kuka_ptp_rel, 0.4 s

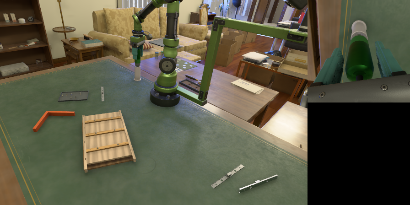R joints 52 -3 -44 125 -21 67 -44, -39 -291 924, 0 0 -100, 94 35 0, 58. Camera 721 629 1331, -60 -60 -53, -73 69 5

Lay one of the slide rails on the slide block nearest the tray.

PTP_REL {A1 -1.23, A2 -6.18, A3 3.55, A4 -7.40, A5 -9.18, A6 15.49, A7 0.98}
